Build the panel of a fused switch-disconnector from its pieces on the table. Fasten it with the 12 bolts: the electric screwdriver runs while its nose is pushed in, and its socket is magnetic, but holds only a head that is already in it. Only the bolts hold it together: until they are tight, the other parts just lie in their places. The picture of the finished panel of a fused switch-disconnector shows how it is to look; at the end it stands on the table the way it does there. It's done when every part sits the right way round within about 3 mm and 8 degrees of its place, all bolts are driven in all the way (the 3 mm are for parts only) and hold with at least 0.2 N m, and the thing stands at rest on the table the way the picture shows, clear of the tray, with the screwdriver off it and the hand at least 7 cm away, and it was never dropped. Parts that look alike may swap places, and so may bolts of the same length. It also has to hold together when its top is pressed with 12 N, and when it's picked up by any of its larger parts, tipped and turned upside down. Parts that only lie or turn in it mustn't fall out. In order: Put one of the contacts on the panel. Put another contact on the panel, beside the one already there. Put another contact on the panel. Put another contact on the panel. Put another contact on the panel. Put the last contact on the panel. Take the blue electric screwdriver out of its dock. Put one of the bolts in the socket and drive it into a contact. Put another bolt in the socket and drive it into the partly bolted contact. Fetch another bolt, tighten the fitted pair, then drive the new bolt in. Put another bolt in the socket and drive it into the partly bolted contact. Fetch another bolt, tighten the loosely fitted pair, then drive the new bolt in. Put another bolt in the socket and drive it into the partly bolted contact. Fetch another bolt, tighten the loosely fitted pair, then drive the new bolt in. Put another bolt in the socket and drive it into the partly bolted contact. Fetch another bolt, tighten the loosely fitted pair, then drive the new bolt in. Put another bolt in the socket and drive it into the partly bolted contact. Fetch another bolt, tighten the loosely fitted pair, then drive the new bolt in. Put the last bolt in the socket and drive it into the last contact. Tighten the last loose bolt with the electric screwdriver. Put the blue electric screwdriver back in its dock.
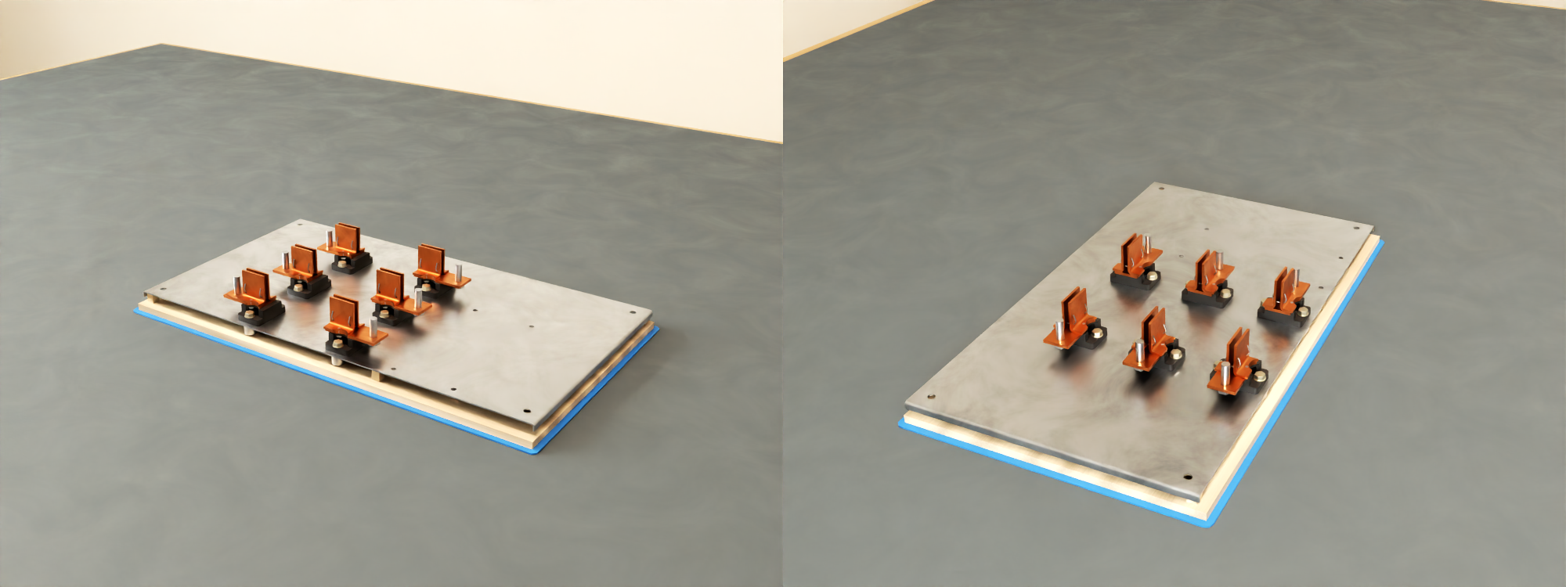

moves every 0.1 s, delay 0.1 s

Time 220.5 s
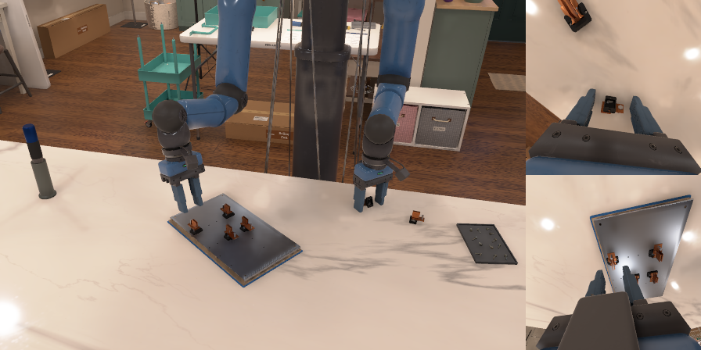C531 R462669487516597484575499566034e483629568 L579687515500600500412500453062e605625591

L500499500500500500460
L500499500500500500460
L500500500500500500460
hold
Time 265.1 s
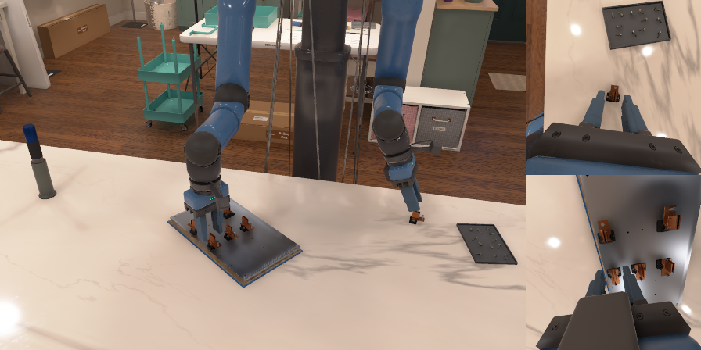C531 R474677472501600501576498565034e485624550 L606678500539590483461500408032e601627587

R500483499 L500509499
R501488500
R501494501
L500500501
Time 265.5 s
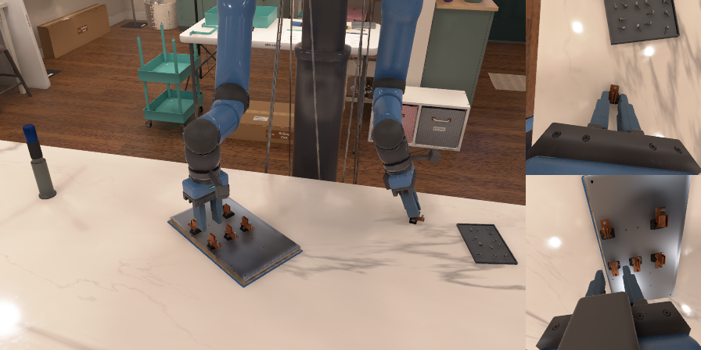C531 R475670472501600501576498565034e485623549 L605682499539591484463500407011e601627586

hold
hold
L500500500500500500497
hold
hold
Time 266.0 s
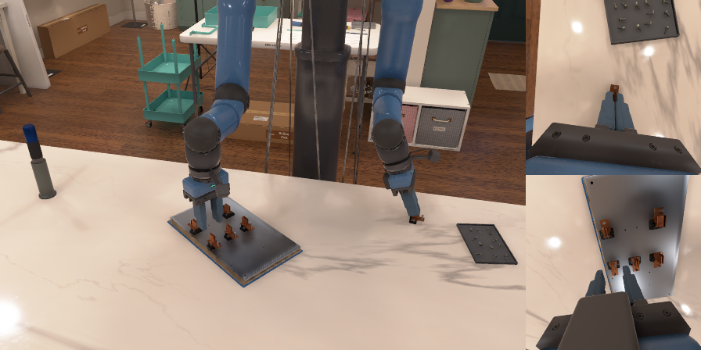C531 R475669472501600501576498565034e485623549 L605682499539591484463499407006e601627586

L500500500500500500505
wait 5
L500499500
R493499501 L500492500
R485499503 L499483500
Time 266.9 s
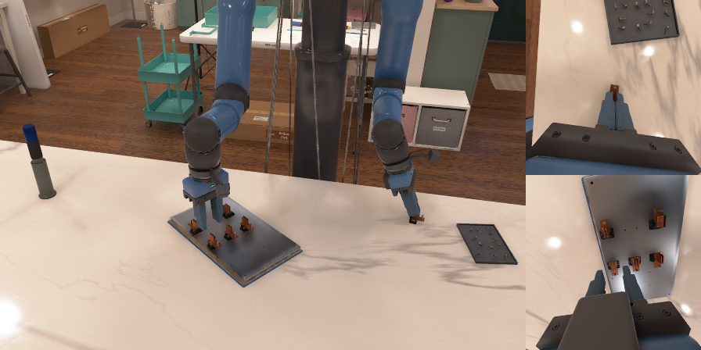C531 R475669472501600501576498565034e485623549 L605682499539591484463499407005e601627586

R475498506 L495474500499497501500
R466498509 L489470500498494503500
R459498510 L475477499496487507500
R455498511 L460487498494480511500
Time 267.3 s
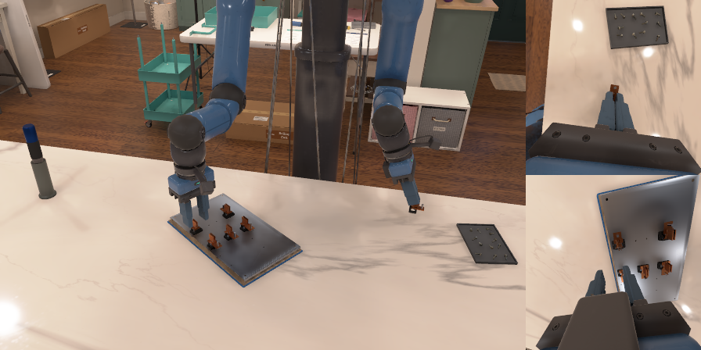C531 R466669474501600501576498565034e481624550 L604673499538591484466498406006e601627585

R453498511 L449495496493475514500
R454497511 L445499494493472515500
R459497510 L444501494495470515500
R465497509 L443502495496469516500
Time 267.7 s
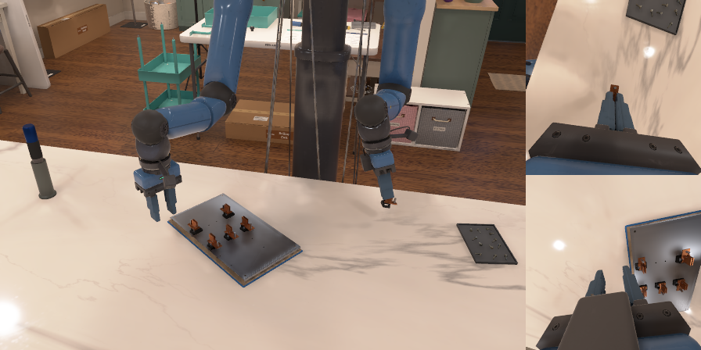C531 R444668479502600501576498565034e475623551 L583668498525596485504484401005e603629576

R473498507 L443502495498469515500
R481498505 L444501496500469514500
R490499502 L445499496502468514500
L445499497504468513500
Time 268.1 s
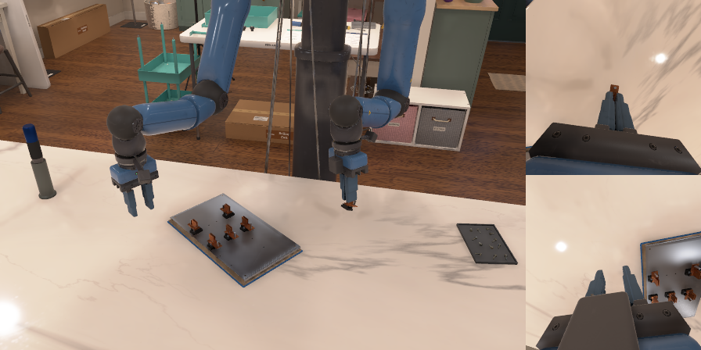C531 R432667482501600501576498565034e470622550 L558669496510599490551486415005e597631564

L445499497506468511500
L444498497507467510500
L443497497508467509500
L443497497510468508500
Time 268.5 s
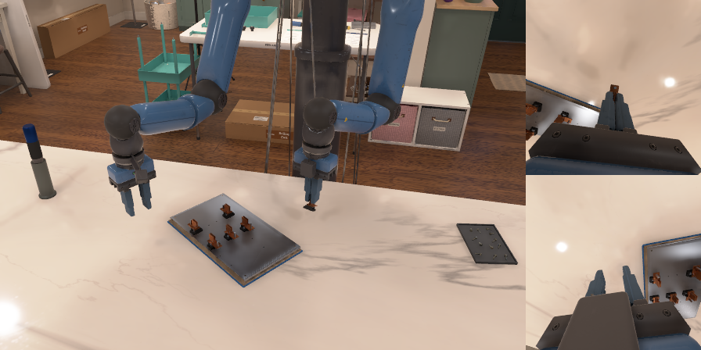C531 R431667482501600501576498565034e469621550 L537668495498600498583501444005e588631552

L443498497511468507500
L444498497513467505500
L445498496514467503500
L446498496515468502500
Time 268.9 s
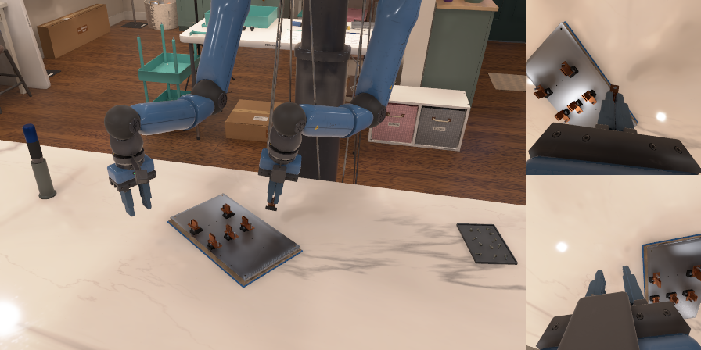C531 R431667482501600501576498565034e469621550 L512667494486599509598515491005e574627541

L446498497516468500500
L446498499517469498500
L452500499515473498500
L462504498513478498500
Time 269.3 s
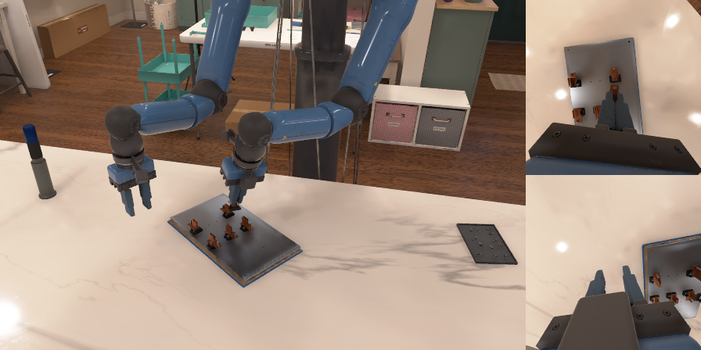C531 R431667482501600501576498565034e469621550 L486667493477594526588509546005e559618530

L476508498508485499500
L489510499503493500500
L497508499
L499503499
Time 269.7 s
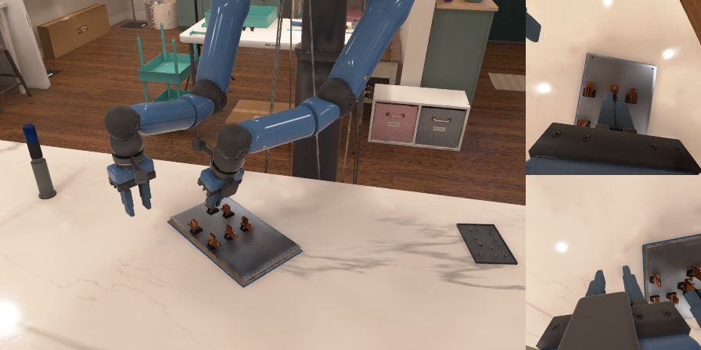C531 R431667482501600501576498565034e469621550 L474670492473591532576500565005e551612524

hold
hold
hold
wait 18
L500504500
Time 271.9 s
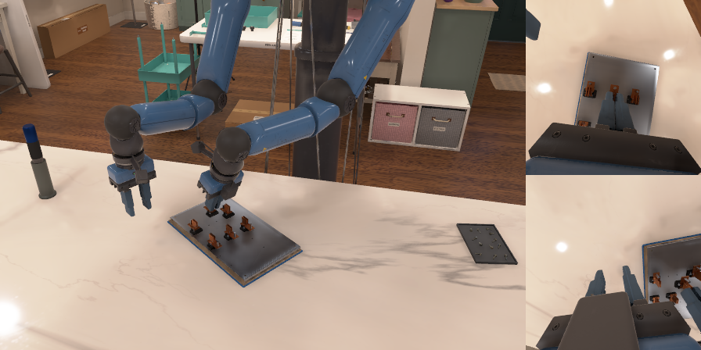C531 R431667482501600501576498565034e469621550 L474671492472591532576500566005e551612524

L499508501
L499510501
L500511501
L500511500
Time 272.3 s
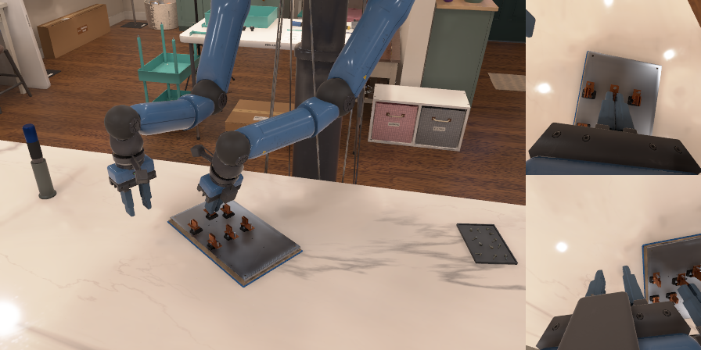C531 R431667482501600501576498565034e469621550 L474674492472591532576500565005e551611524

L500509500500501500500
L500507500
L500505500
L500503500
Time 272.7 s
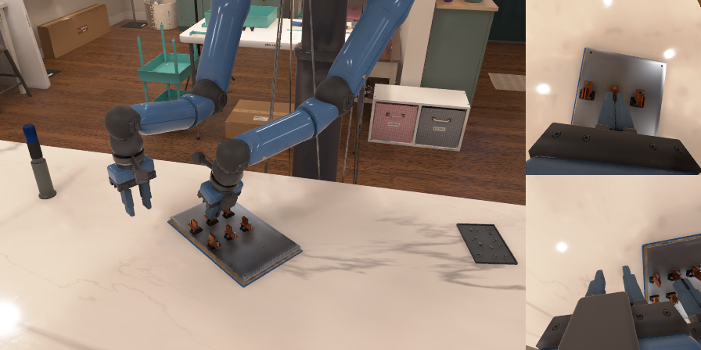C531 R431667482501600501576498565034e469621550 L473678492473591532576500565005e550611523

hold
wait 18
L500502500500500500529
hold
hold
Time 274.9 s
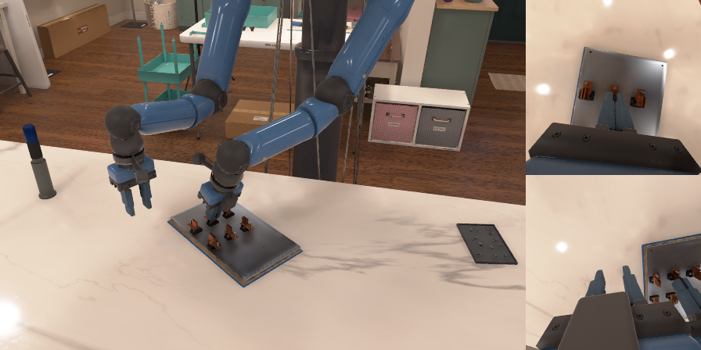C531 R431667482501600501576498565034e469621550 L474678492473591532576500565005e550610523

hold
hold
hold
hold
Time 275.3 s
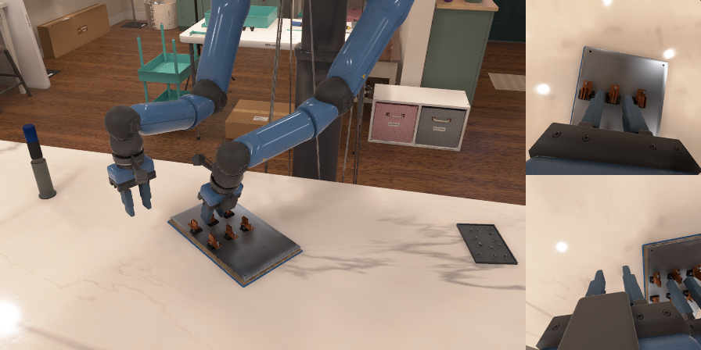C531 R431667482501600501576498565034e469621550 L473679492473591532576500565034e550610523

hold
hold
hold
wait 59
L500496500
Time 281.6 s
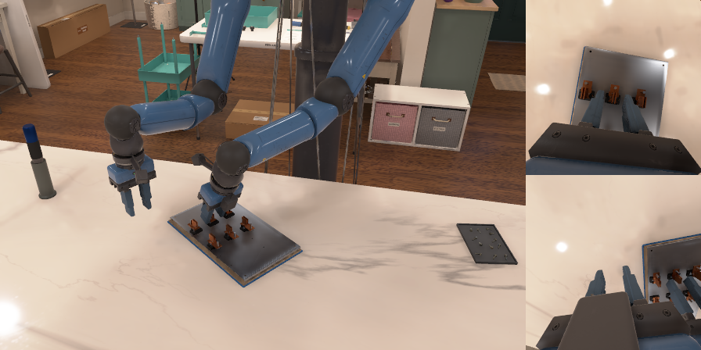C531 R431667482501600501576498565034e469621550 L473679492473591532576500565034e550610523

L499489500
L499483500
L500480501
L500482501
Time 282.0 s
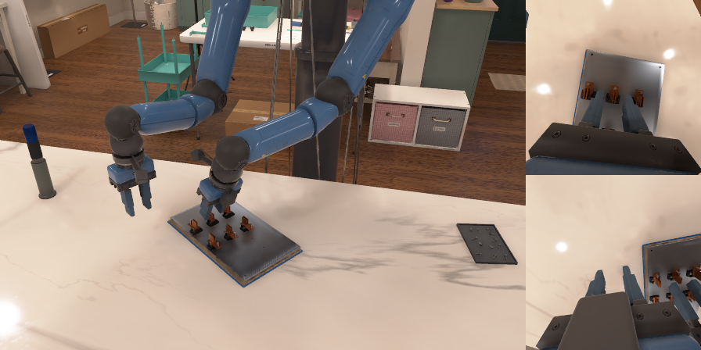C531 R431667482501600501576498565034e469621550 L473675492472591532576500565034e550611524

L500486500
L500492500
hold
hold
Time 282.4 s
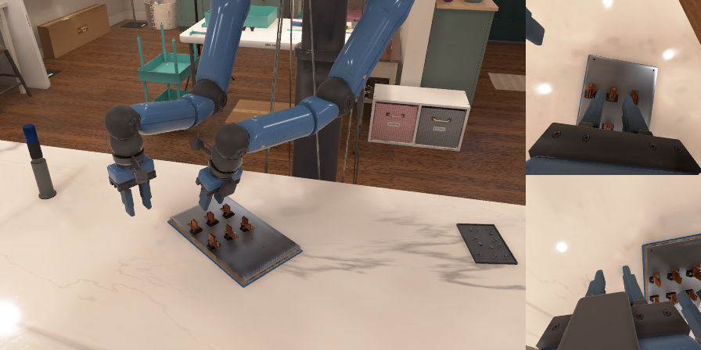C531 R431667482501600501576498565034e469621550 L473668492473591532576500565034e551611524

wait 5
R500497500 L500497500
R500491500e500493501 L500490500e500493500
R500483501e500483501 L500483500e500483500
R500476501e501476501 L500477501e500475500
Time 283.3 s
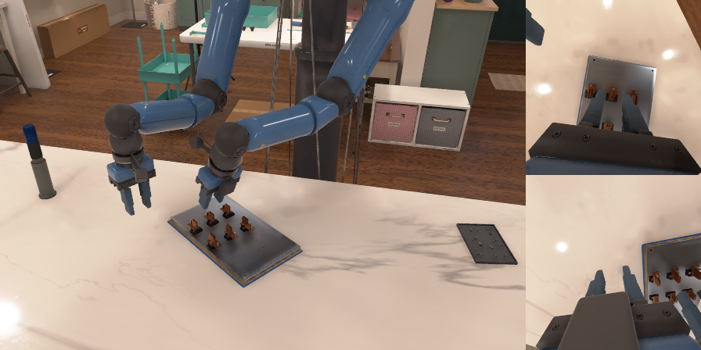C531 R431665482501600501576498565034e469620550 L473667492473591532576500565034e551610524

R500472501e501472501 L501473501e500472500
R500470500e501469501 L501470500e500469500
R500470500e501466501 L500469500e500466500
R500473500e501465502 L500472500e501465501
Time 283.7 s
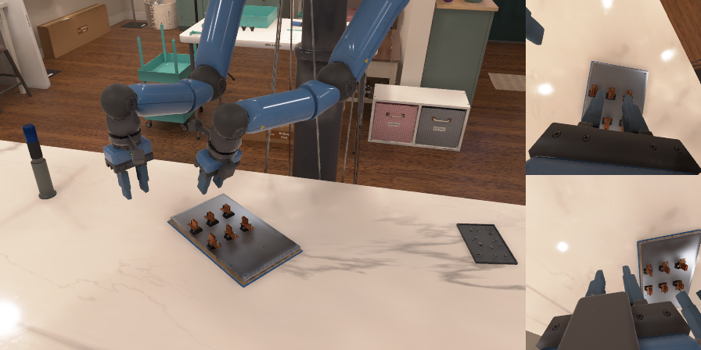C531 R431653482501600501576498565034e469610550 L473655492473591533576500565034e551600524

R500477500e502467503 L500477501e501466501
R501483500e502471503 L501483501e502471501
R501490501e502479503 L501490501e502479501
hold
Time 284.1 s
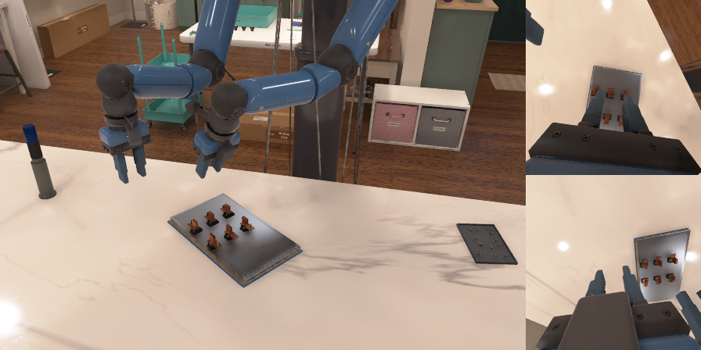C531 R431643482501600501576498565034e469600550 L473645492473591533576499565034e550590524

R500500500
hold
hold
hold
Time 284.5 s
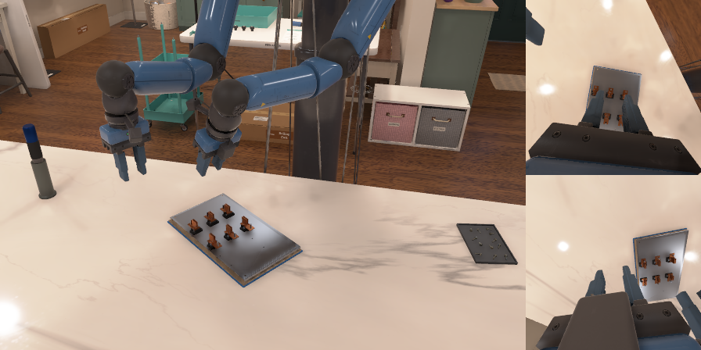C531 R431642482501600501576498565034e469597550 L473644492473591532576500565034e551587524

hold
hold
hold
hold
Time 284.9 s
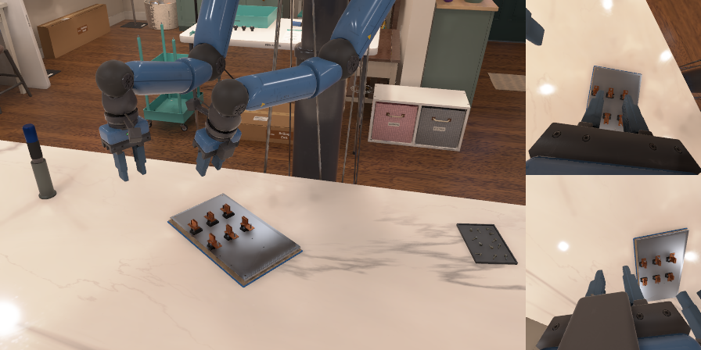C531 R431642482501600501576498565034e469597550 L473644492473591532576500565034e551587524

hold
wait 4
R499499501500500501528 L502500500500499500475
R494495504500496502500 L510501499500498499500
R488490508499491503500 L520503498499497498500
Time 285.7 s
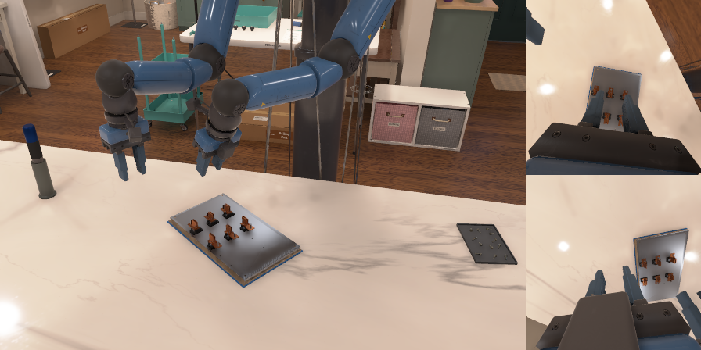C531 R431642482501600501576499565034e469597550 L473644492472591532576500565034e551587524

R480483513499487504500 L532504496498496497500
R473479517499483506500 L542506496498495496500
R467476519499479507500 L549507495498494495500
R463476521500476508500 L553508494498494495500
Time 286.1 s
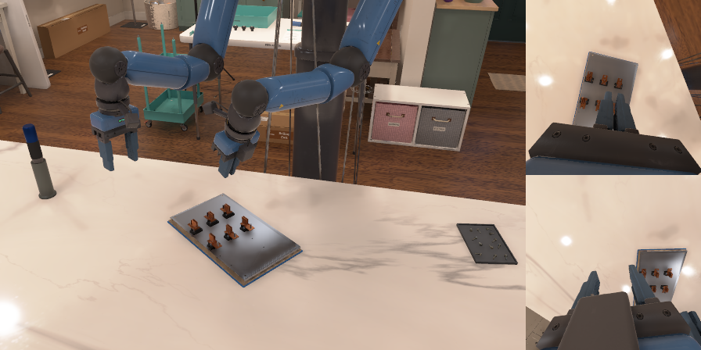C531 R422636487494600499562504579062e468598553 L486646491474592529572498570009e560594528

R460478521500475508500 L553509493498494495500
R459480522499474508500 L552510492498493495500
R458482522499473509500 L551510492498493495500
R458485523499473509500 L551509493498493494500
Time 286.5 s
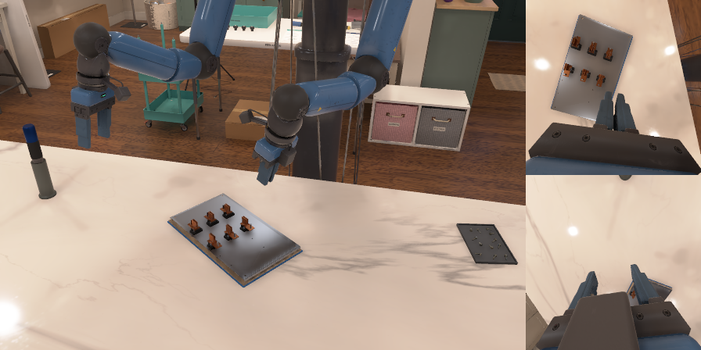C531 R405626497484598493527511596062e464598556 L510650487478595523564496577009e573601535

R458488524499473509500 L552509494497494494500
R459491524499472510500 L553508495497494494500
R459493523499471510500 L553508494498493494500
R458496523500472510500 L553508493498493495500
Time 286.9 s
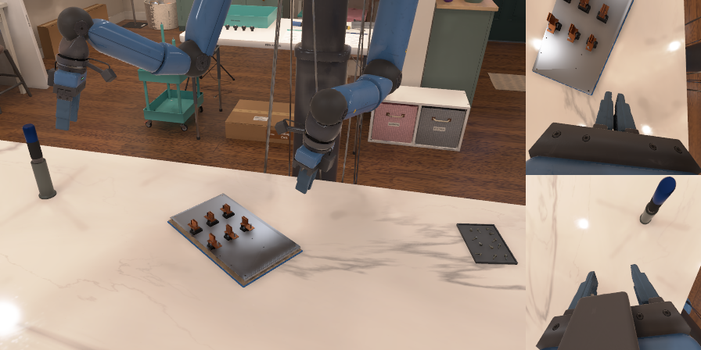C531 R386620507475595483484514598062e459598562 L533654485484597517555494583009e584605542

R457501523500472510500 L552508493497494495500
R458505522499472509500 L552508495497493494500
R459508522499472509500 L552508496498493494500
R460511523499473509500 L552508495498493494500
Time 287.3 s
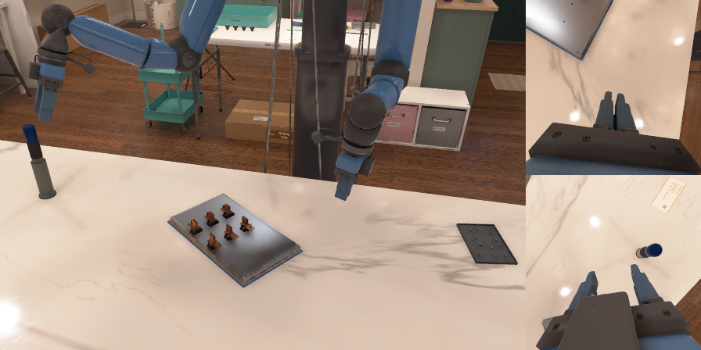C531 R368621517473591470443510581062e451596567 L556657482489599512546494589009e590606549

R466512520499477508500 L552508494497494494500
R473511516499481507500 L553508494497494494500
R481509511499486505500 L554508493497493494500
R487506507500490503500 L554509493497493495500
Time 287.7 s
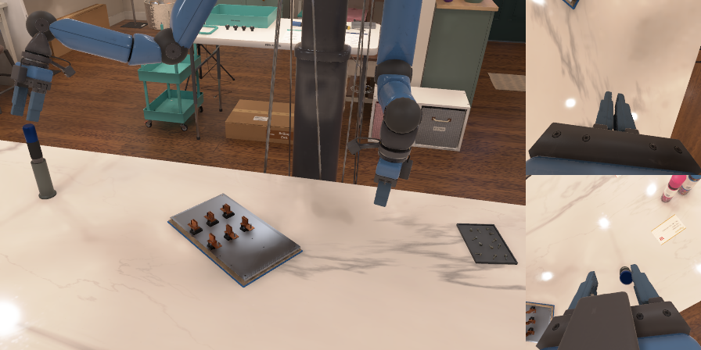C531 R353626526475587459417503556062e442592572 L579660480496600508536494593009e594607554

R494503503500495502500 L554509493497493495500
L555508492498493494500
L556508492498494494500
R500499500 L556508493497494494500
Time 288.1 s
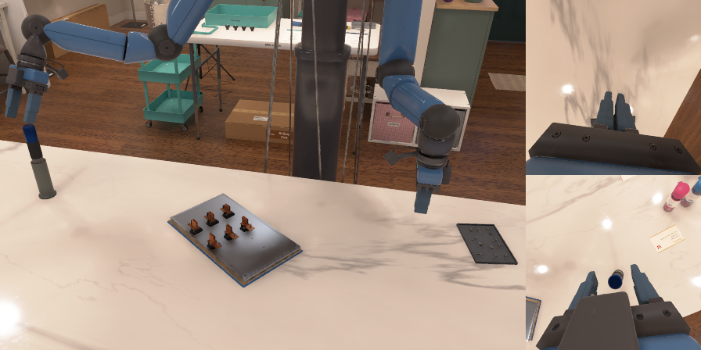C531 R349628528476586456412500548062e439591573 L603664477503600505525495597009e595607554

L555508494497493494500
L554507493497493494500
L553506492497494494500
L552506492498494494500
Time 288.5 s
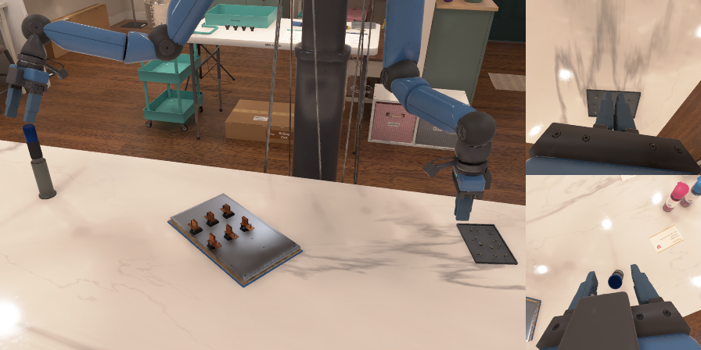C531 R349627528476587456412500548062e439591573 L627668474510599501515497599009e598606550

L548506492498494495500
L541505494498495495500
L531504496498496496500
L521502497
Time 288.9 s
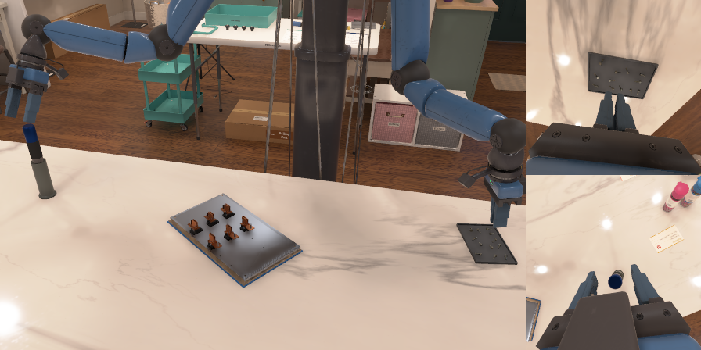C531 R349627528476587456412500548062e439591573 L645670472516599500507499600009e602605544

L511501498499499499500
hold
L500500500500500499500
hold
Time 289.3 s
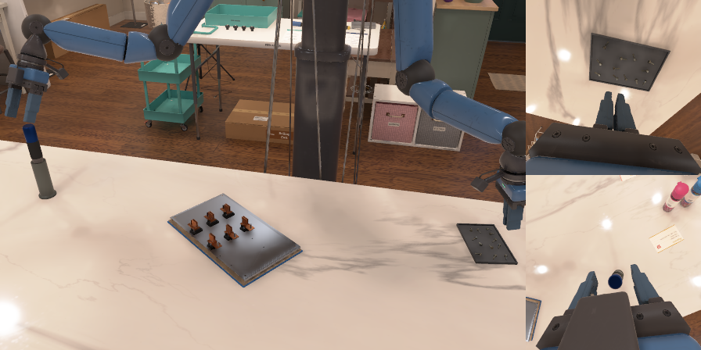C531 R349627528476587456412500548062e439591573 L653671471519598499503501600009e604605542

hold
hold
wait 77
R501506500
R502515500
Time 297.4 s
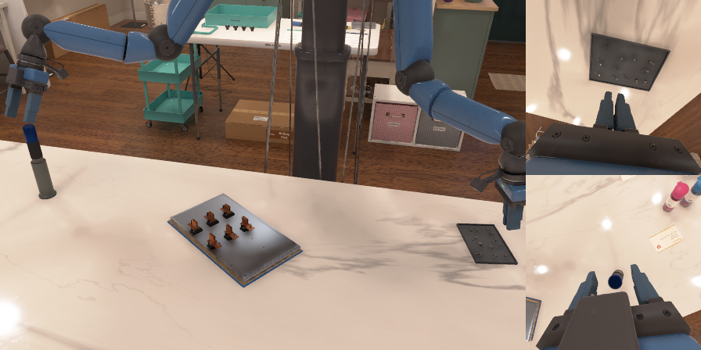C531 R349627528476587456412500548062e439591573 L653671471519598499503500600009e604605542

R502523500
R501529501
R500531501
R500530500
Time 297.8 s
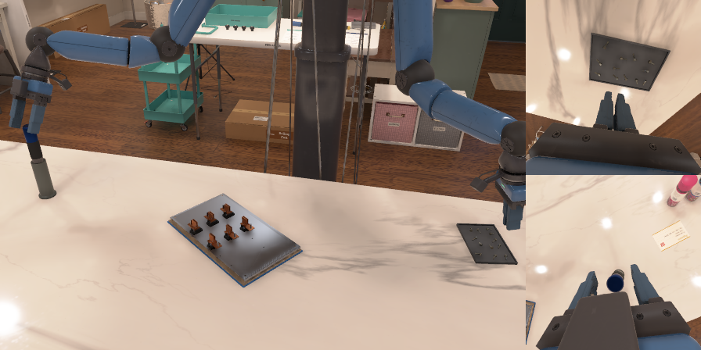C531 R350635528476587456412500548062e441592573 L653671471519598499503500600009e604605542

R501525499
R501520500
R501512501
hold
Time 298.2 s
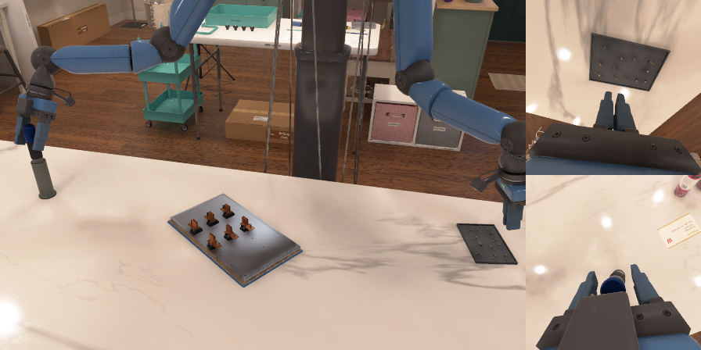C531 R350649527476587456412501548062e441592573 L653671471519598499503500600009e604605542

hold
R500500500500500500460
R500500500500500500460
R500500500500500500460
hold
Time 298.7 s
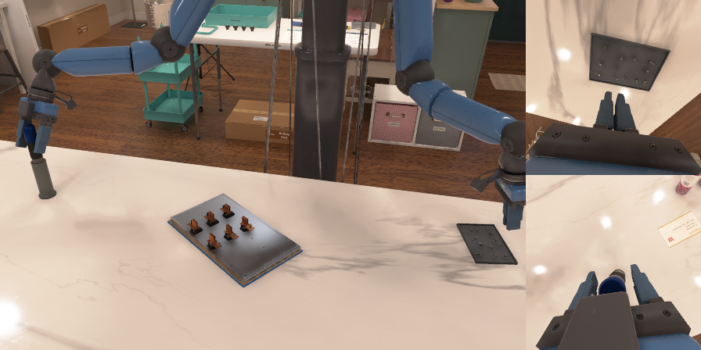C531 R350650528476586456412500548062e441592573 L653671471519598499503500600009e604605542

R500500500500500500460
R500500500500500500465
hold
hold
hold
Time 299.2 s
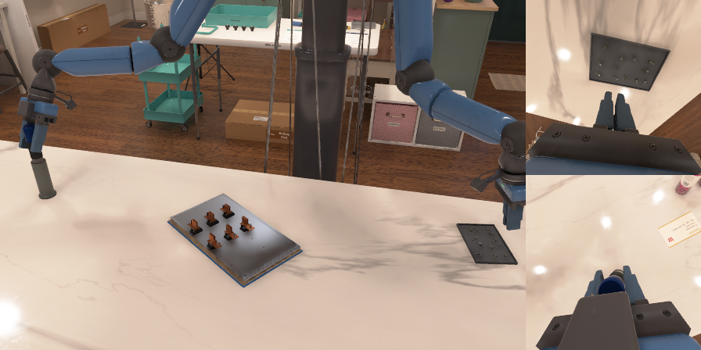C531 R350650528476586456412500548036e441592573 L653671471519598499503500600009e604605542

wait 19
R500499500
R501493500 L500500501500504500500
R501484500 L499501502500510500500
R500471501 L497502504500516500500
R500462501 L496502506500522500500
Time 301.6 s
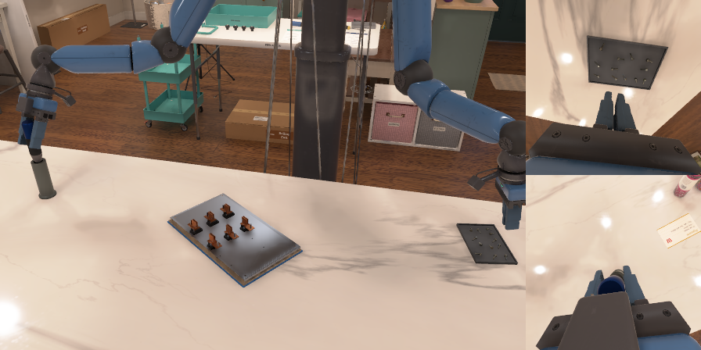C531 R350645528476587456412500548036e442592573 L652671472519598497514500599009e604605543

R500457500 L495503509500528500500
R501455499 L494504510500531500500
R503455498 L493504510500533500500
R504457498500499500500 L493504509500533500500
